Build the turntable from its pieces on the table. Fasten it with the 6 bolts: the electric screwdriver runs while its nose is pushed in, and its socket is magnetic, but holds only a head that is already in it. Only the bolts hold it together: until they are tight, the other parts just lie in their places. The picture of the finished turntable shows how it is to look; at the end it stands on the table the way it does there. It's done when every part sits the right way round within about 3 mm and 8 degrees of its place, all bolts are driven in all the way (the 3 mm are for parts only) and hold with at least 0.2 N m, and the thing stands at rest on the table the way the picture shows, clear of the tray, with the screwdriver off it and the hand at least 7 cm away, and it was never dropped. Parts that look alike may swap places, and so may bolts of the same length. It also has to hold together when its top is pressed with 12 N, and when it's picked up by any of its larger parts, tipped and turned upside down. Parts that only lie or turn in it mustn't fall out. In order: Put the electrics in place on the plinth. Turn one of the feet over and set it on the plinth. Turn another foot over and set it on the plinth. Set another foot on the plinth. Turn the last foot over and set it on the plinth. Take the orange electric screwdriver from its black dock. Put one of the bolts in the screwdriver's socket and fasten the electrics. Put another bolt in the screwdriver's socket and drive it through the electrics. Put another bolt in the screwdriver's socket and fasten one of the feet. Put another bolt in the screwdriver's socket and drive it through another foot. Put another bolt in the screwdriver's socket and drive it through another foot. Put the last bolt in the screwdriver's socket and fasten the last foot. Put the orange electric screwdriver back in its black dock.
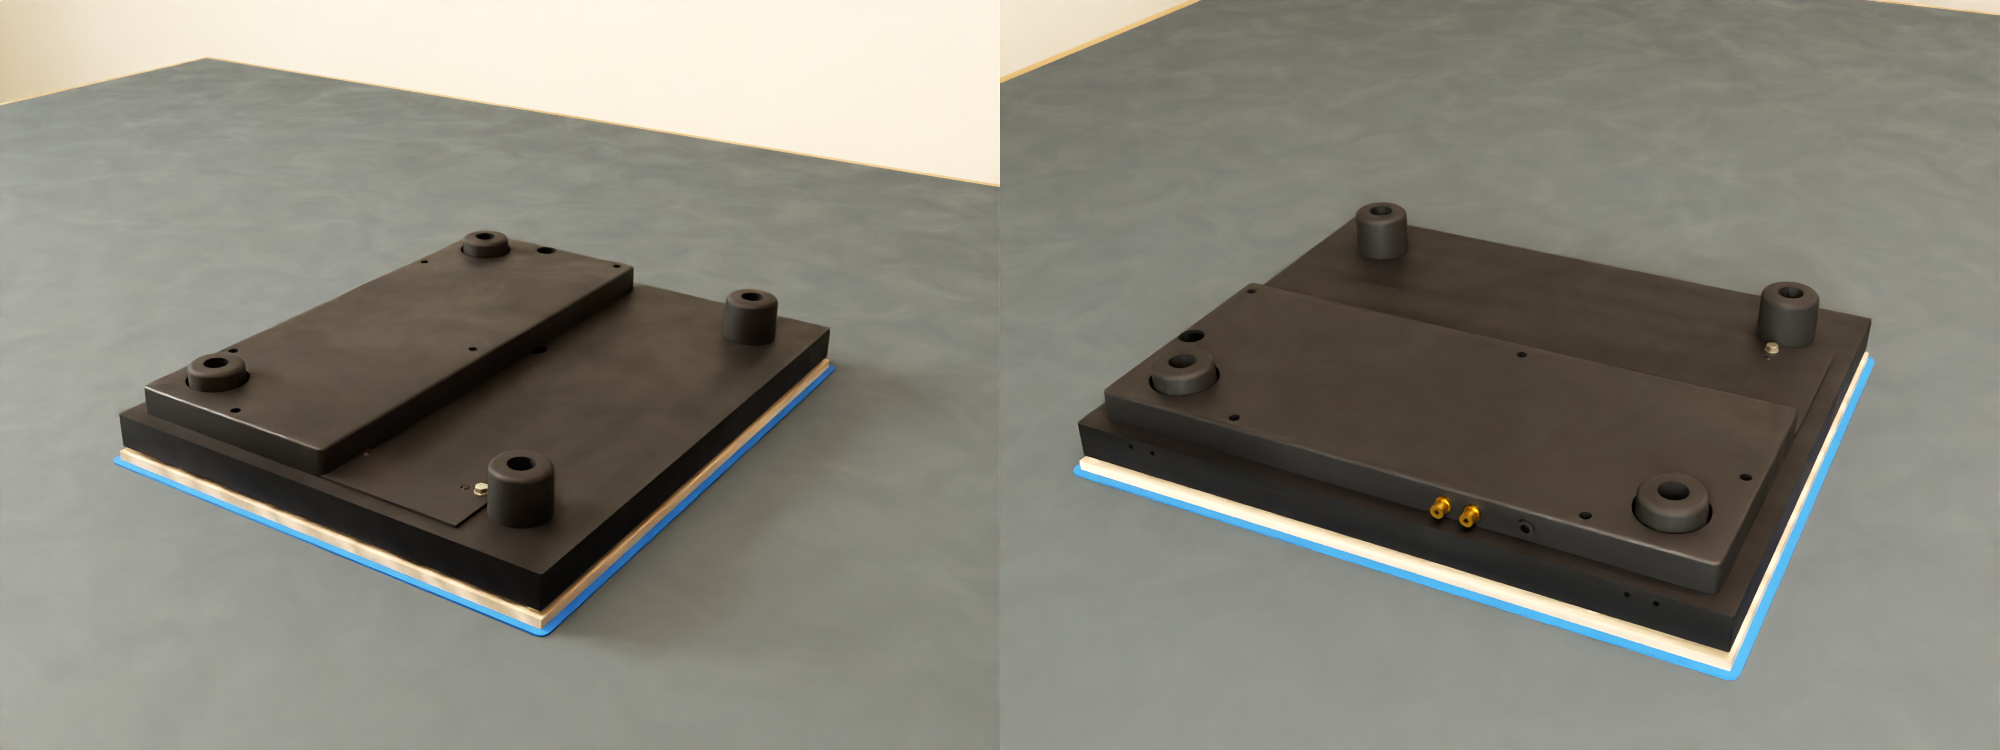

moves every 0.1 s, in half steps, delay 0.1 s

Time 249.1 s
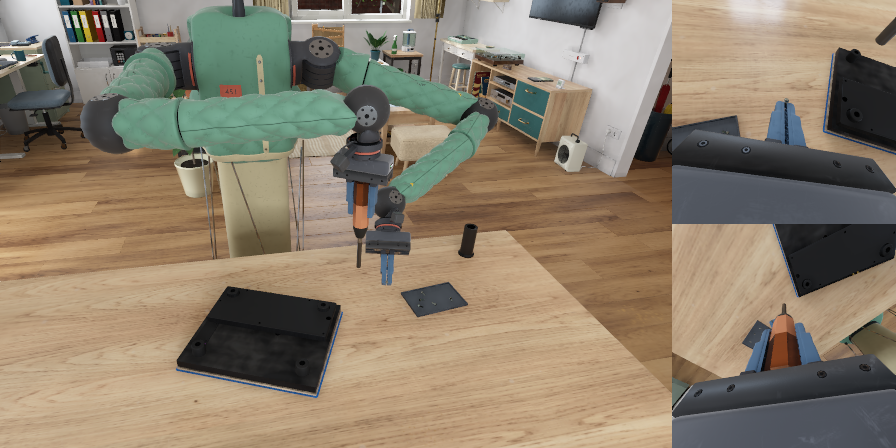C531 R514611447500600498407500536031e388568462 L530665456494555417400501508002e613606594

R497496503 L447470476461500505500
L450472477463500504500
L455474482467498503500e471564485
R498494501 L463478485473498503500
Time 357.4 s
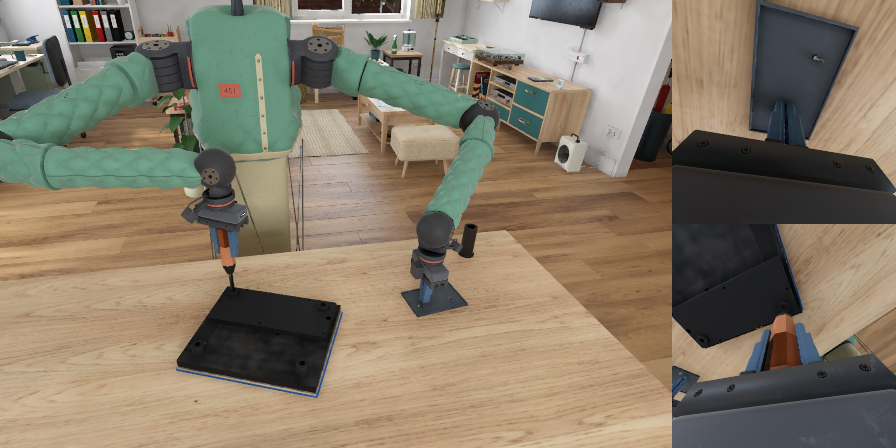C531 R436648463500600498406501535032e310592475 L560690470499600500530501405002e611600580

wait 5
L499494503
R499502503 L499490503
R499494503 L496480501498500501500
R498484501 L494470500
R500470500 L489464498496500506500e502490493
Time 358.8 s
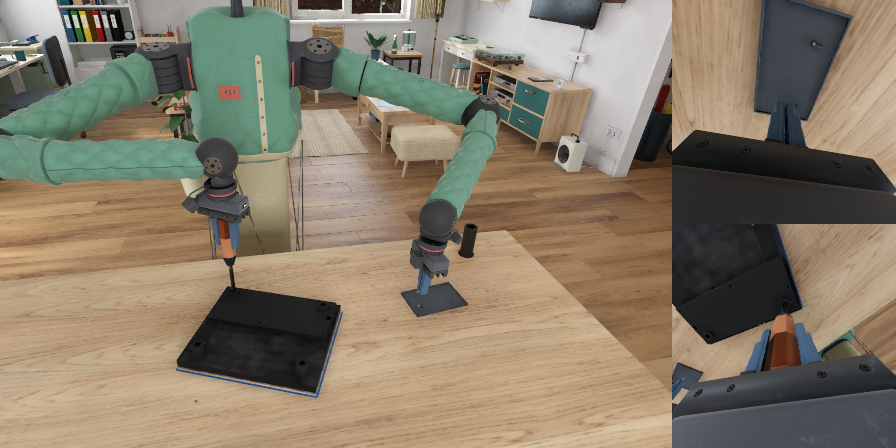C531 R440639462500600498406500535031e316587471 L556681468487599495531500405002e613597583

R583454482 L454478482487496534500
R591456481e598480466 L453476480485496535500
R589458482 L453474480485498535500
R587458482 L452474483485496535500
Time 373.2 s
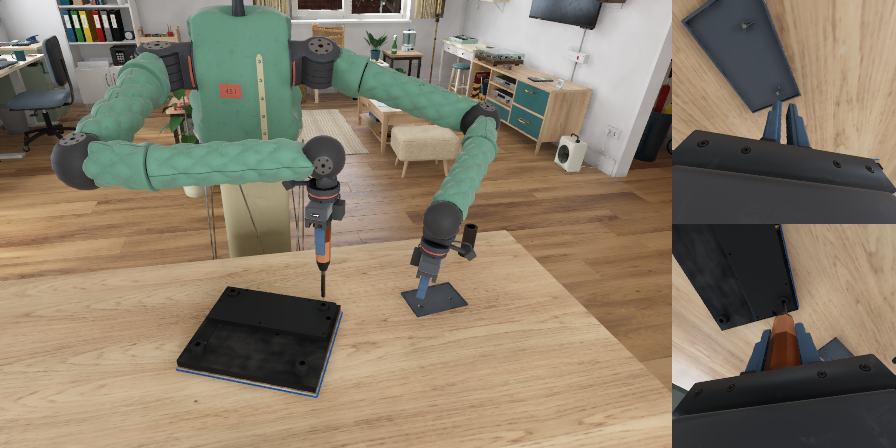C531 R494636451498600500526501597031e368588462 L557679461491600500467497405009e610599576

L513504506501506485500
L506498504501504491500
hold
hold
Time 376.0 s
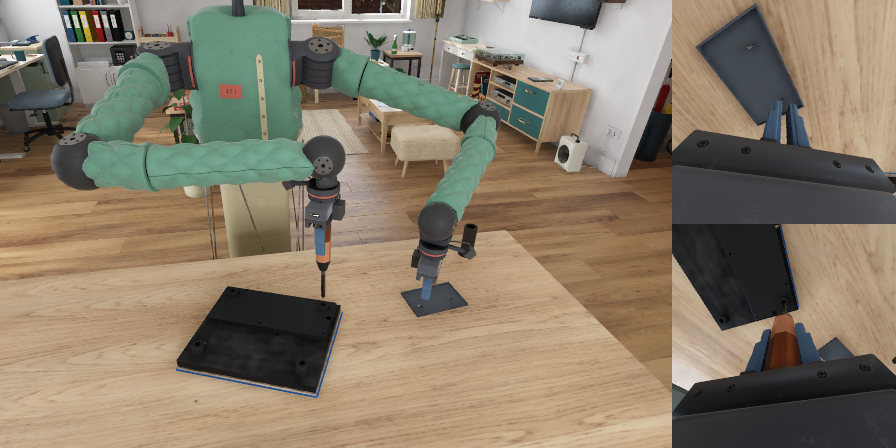C531 R494636451498600500526501597031e368588462 L559679462499600501464501407009e609599575

R499500503
R499502503
R499506503
R496506501
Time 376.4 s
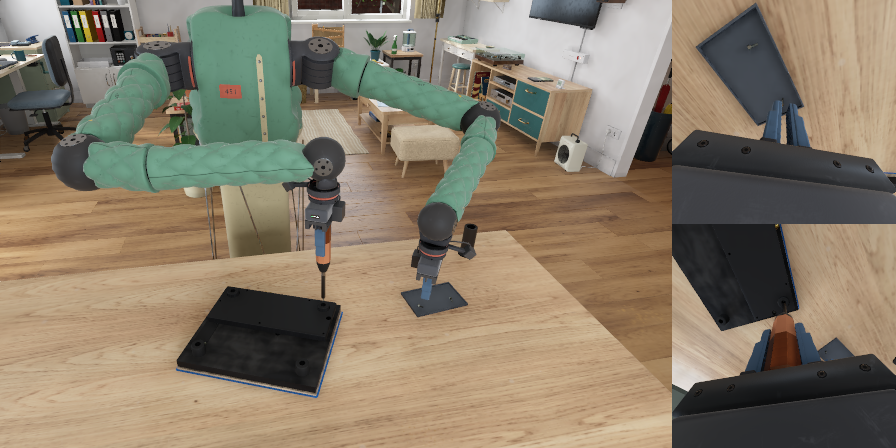C531 R494638451498600500526501597031e368589462 L559679462499600501464501407009e609599575

R496506501
R496504501
R496506501
R498504501
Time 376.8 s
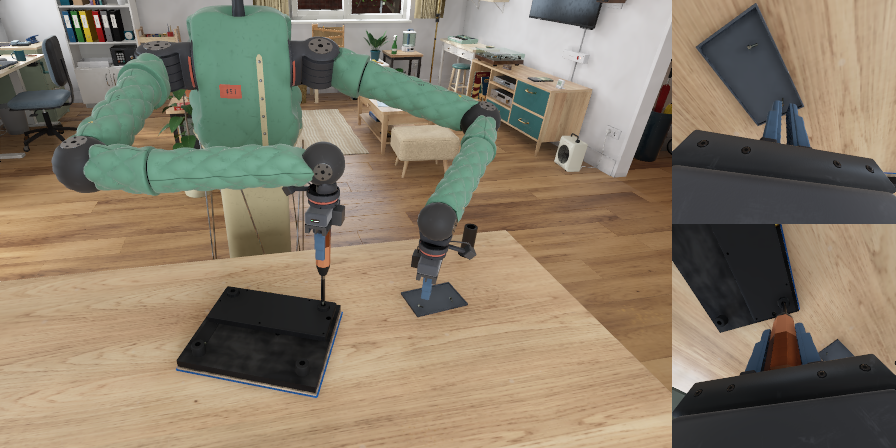C531 R494640451498600500526500597031e368590462 L559679462499600501464501407009e609599575

R498504501
R499502503
R497500503
R496498501
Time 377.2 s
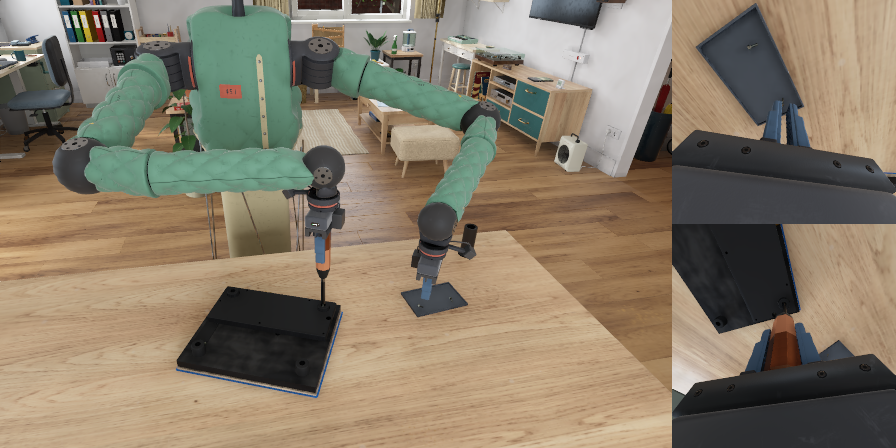C531 R494642451498600500526501597031e368591462 L559679462499600501464501407009e609599575

R496498501
R497500503
R499500503
R499502503
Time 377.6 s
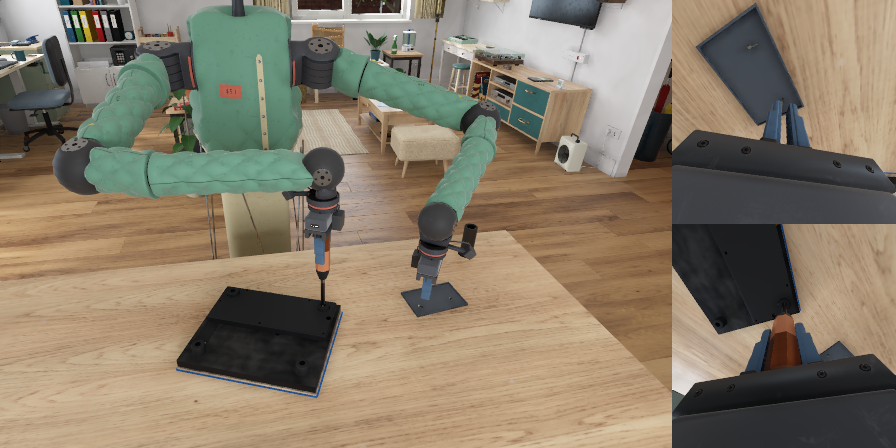C531 R494643451498600500526500597031e368591462 L559679462499600501464501407009e609599575

R497494503
hold
R498492501
hold
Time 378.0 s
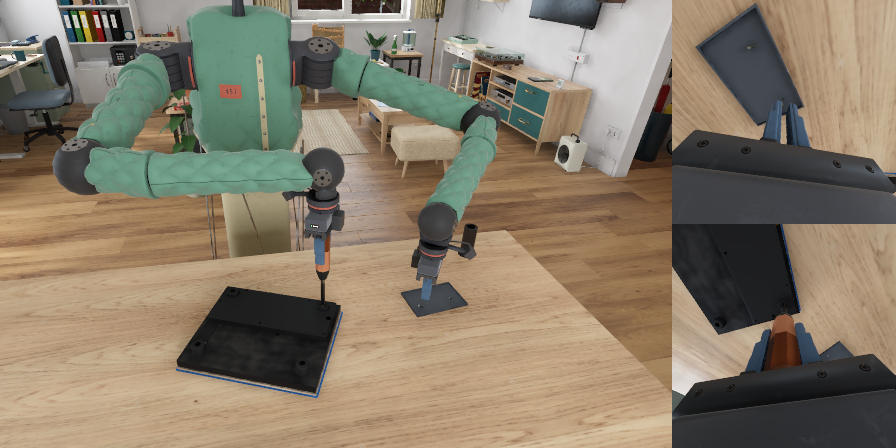C531 R494643451498600500526501597031e368591462 L559679462499600501464501407009e609599575

hold
hold
hold
hold
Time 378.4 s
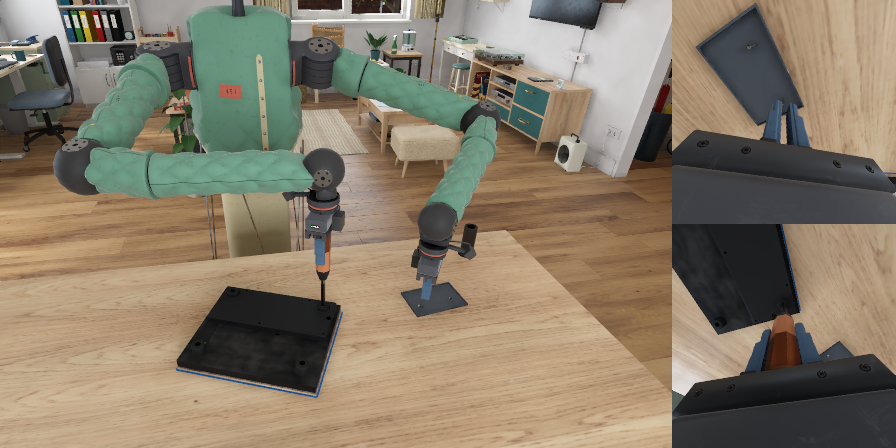C531 R494643451498600500526501597031e368591462 L559679462499600501464501407009e609599575

hold
hold
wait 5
R498496501
R498500501
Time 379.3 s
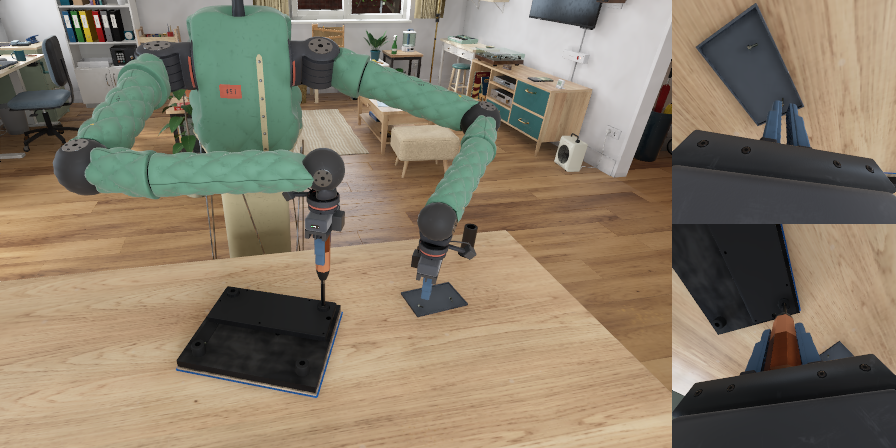C531 R494643451498600500526501597031e368591462 L559679462499600501464501407009e609599575

R498504501
R498504501
R498502501
R499502503
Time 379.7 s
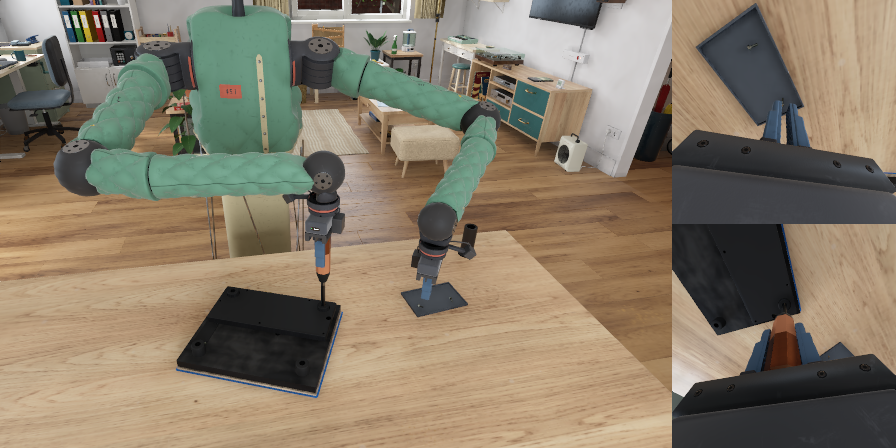C531 R494645451498600500526500597031e368592462 L559679462499600501464501407009e609599575

R499502503
R498500501
R496496501
R496496501
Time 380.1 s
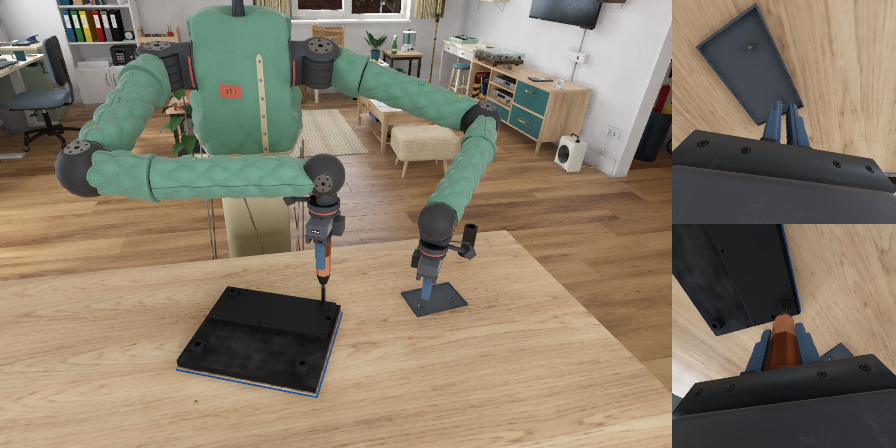C531 R494646451498600500526500597031e368593463 L559679462499600501464501407009e609599575

hold
hold
R499494503
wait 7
R499500503
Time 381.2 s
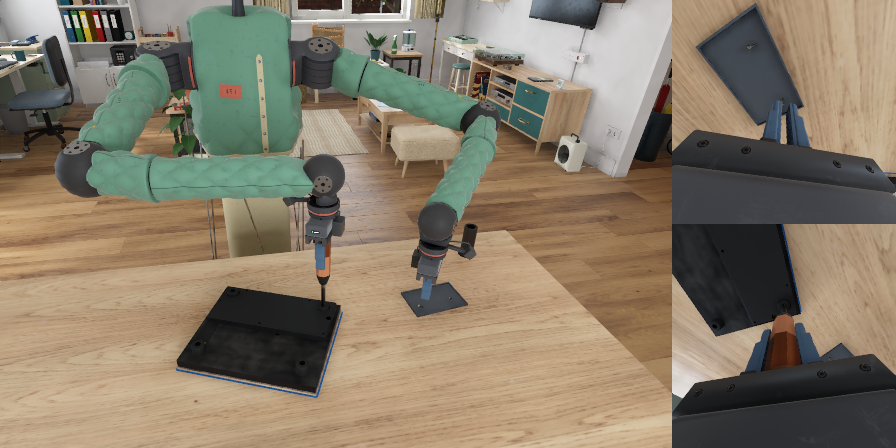C531 R494646451498600500526501597031e368593463 L559679462499600501464501407009e609599575

R499506503
R497508503
R496508501
hold
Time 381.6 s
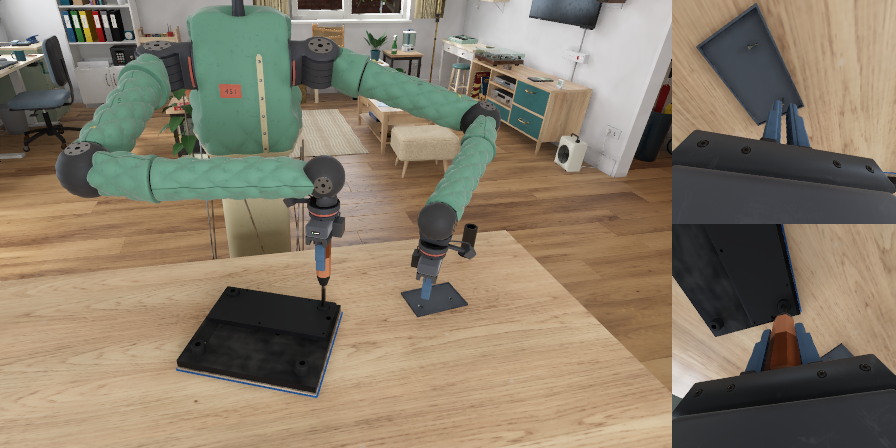C531 R494647451498600500525501597031e368593463 L559679462499600501464500407009e609599575

R498506501
hold
hold
hold
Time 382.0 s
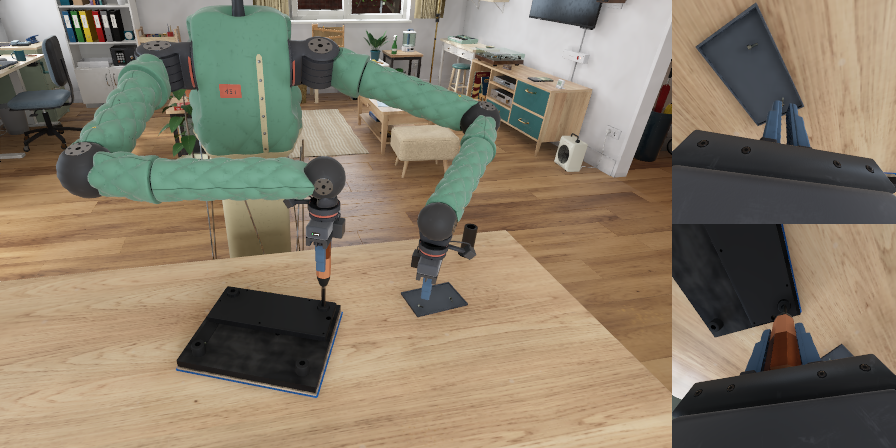C531 R494647451498600500525500597031e369593463 L559679462499600501464501407009e609599575

hold
hold
hold
R496506501
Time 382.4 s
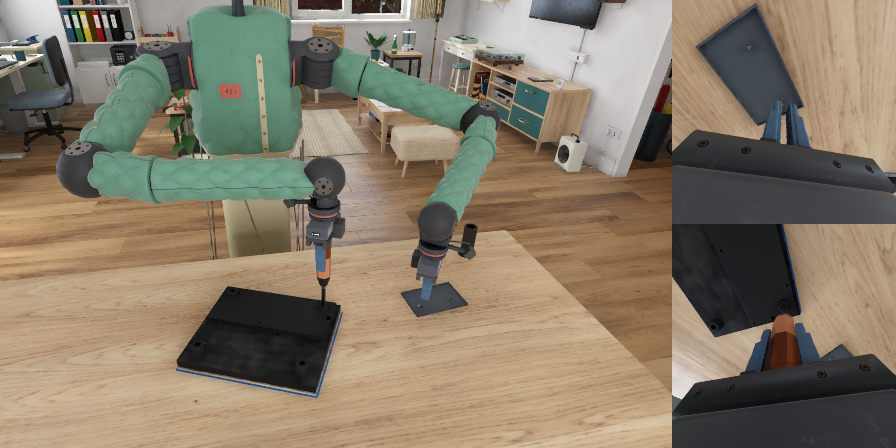C531 R494647451498600500525500597031e368593463 L559679462499600501464501407009e609599575

hold
R496506501500500500500
hold
hold
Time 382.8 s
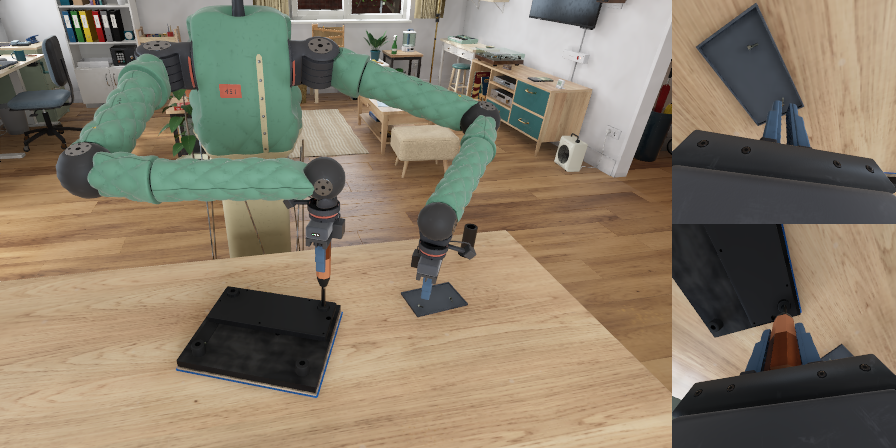C531 R494648451498600500525500597031e368593463 L559679462499600501464501407009e609599575

R497506503
hold
hold
R496506501
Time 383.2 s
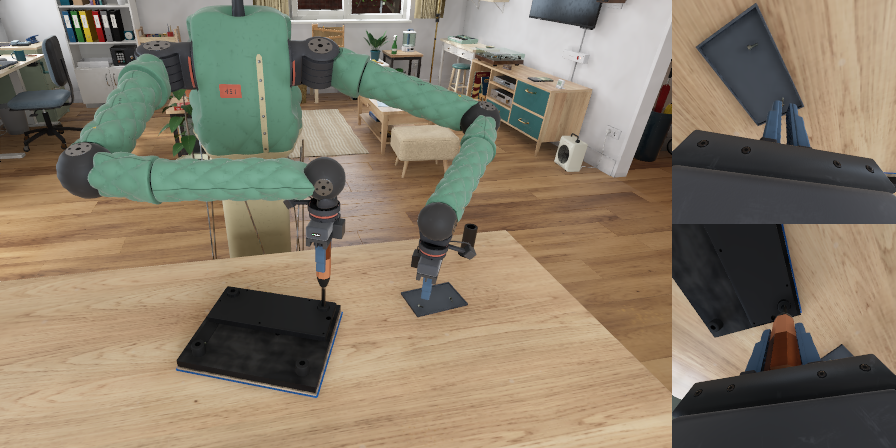C531 R494648451498600500525501597031e368593463 L559679462499600501464501407009e609599575

hold
hold
R496506501
hold
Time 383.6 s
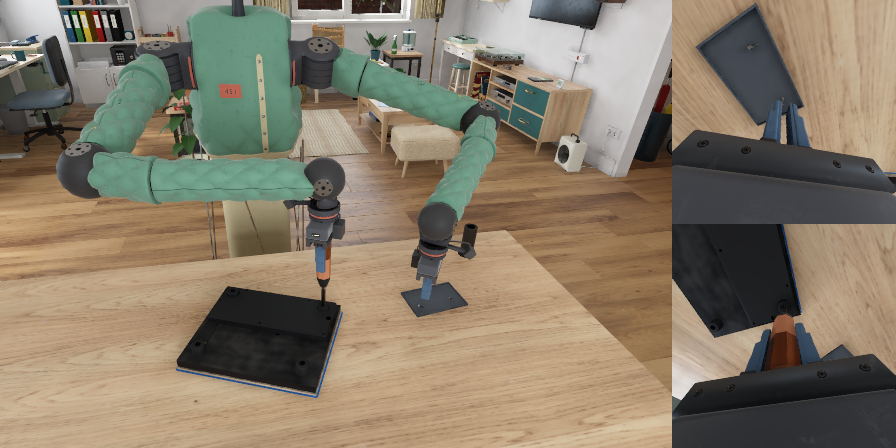C531 R494648451498600500525500597031e368594463 L559679462499600501464501407009e609599575

hold
R497508503
hold
hold
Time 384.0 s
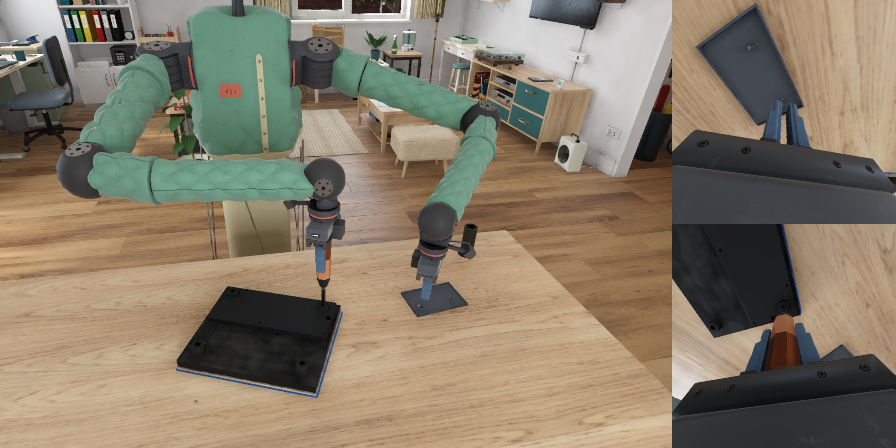C531 R494648451498600500525501597031e369594463 L559679462499600501464501407009e609599575

R496506501
hold
R496508501
hold
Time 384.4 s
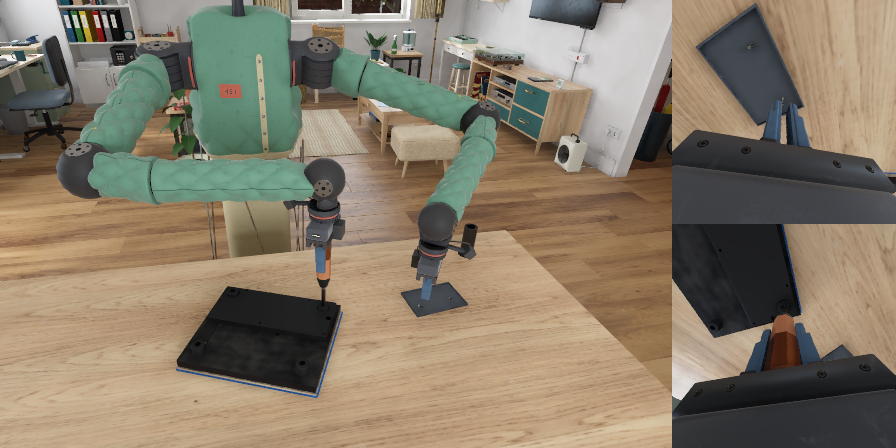C531 R494648451498600500525500597031e368594463 L559679462499600501464501407009e609599575

hold
hold
hold
hold
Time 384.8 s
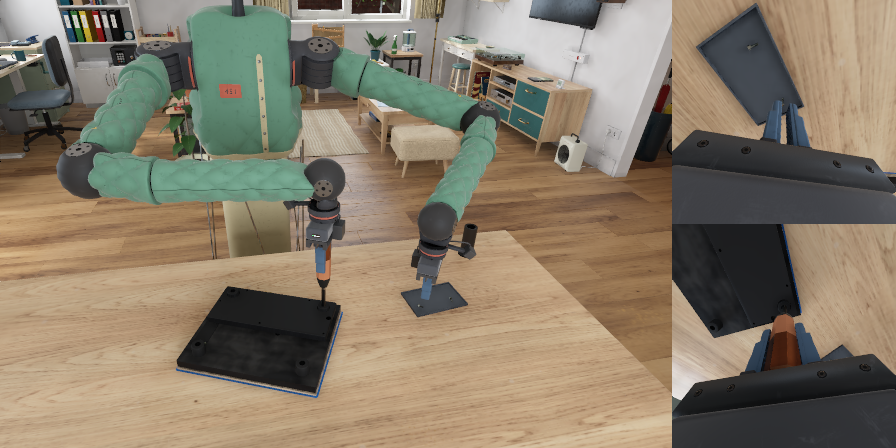C531 R494648451498600500525500597031e368594463 L559679462499600501464501407009e609599575

hold
hold
hold
hold
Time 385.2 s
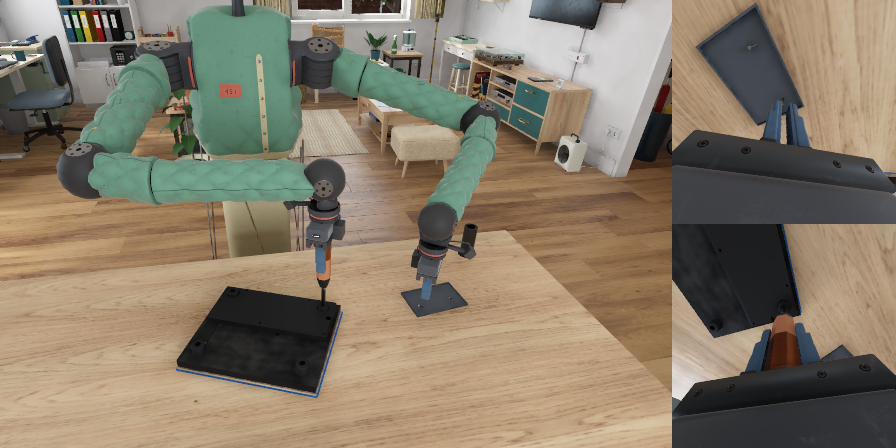C531 R494648451498600500524500597031e368594463 L559679462499600501464501407009e609599575

hold
hold
R496508501
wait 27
L499500503
L499506503500498500500
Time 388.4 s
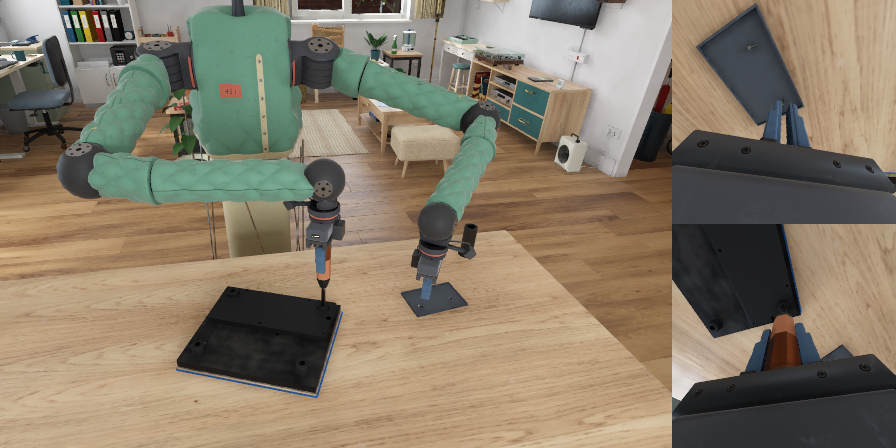C531 R494648451498600500525500597031e368594463 L559679462499600501464500407009e609599575

L499514503500494500500
L498522501500490500500
L499526503499488498500
L497528503499490498500
